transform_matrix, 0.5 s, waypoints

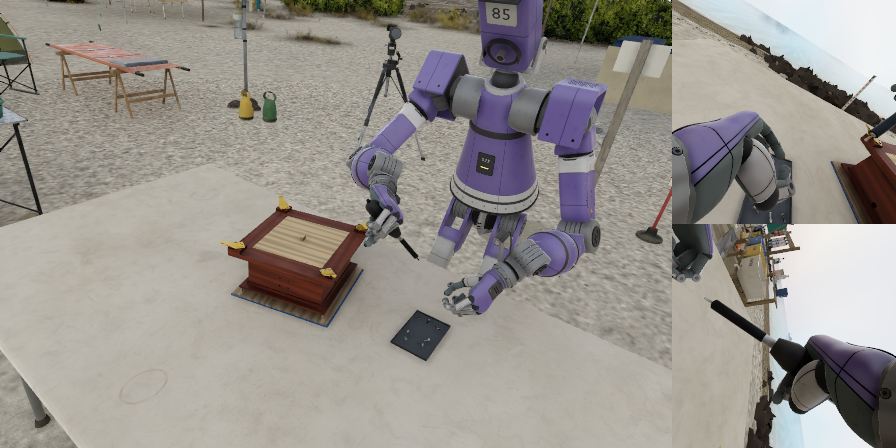R 633 -30 266, 78 -7 -63, 33 89 31, 0, tips 12 50 118, 20 32 117, 7 41 73, -10 38 71. L 501 113 117, 21 -83 -52, -93 -34 16, 3, tips 17 -34 106, 18 -60 108, 6 -43 74, -10 -40 66. Base. Camera 1339 376 763, -71 -50 -49, -61 79 7
right matrix: -0.534 0.333 0.777 0.633 0.451 0.890 -0.072 -0.030 -0.715 0.312 -0.625 0.266; gripper: 0.000; thumb: 0.012 0.050 0.118; index: 0.020 0.032 0.117; middle: 0.007 0.041 0.073; ring: -0.010 0.038 0.071
left matrix: 0.312 -0.927 0.208 0.501 -0.453 -0.338 -0.825 0.113 0.836 0.163 -0.525 0.117; gripper: 0.003; thumb: 0.017 -0.034 0.106; index: 0.018 -0.060 0.108; middle: 0.006 -0.043 0.074; ring: -0.010 -0.040 0.066
base: 0.000 0.000 0.000

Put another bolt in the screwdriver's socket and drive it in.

right matrix: -0.266 0.434 0.861 0.680 0.159 0.900 -0.405 -0.179 -0.951 0.029 -0.308 0.310; thumb: 0.029 0.070 0.106; index: 0.022 0.023 0.111; middle: 0.007 0.041 0.070; ring: -0.010 0.039 0.065
left matrix: 0.271 -0.943 0.194 0.517 -0.854 -0.328 -0.403 0.090 0.443 -0.057 -0.894 0.047
